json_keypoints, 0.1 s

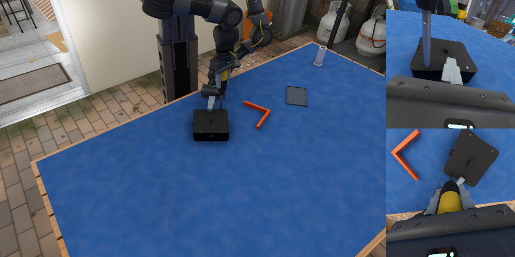R 459 24 200, 0 0 -100, 34 -94 0, 36. L 440 -20 63, 83 -51 -20, -52 -85 0, 0. Base. Camera 1326 -391 873, -68 22 -70, 33 94 -2
{"right": {"points": [459.1, 24.3, 320.0, 449.9, 50.1, 199.9, 468.9, -2.6, 200.1]}, "left": {"points": [340.0, 41.6, 86.7, 434.9, -28.6, 62.9, 445.4, -11.6, 62.8]}, "base": [0.0, 0.0, 0.000]}

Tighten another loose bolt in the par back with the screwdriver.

{"right": {"points": [460.8, 24.5, 320.7, 457.5, 33.5, 200.7, 464.4, 14.5, 200.8]}, "left": {"points": [339.6, 42.4, 80.9, 433.5, -27.7, 53.2, 444.2, -10.5, 53.2]}}
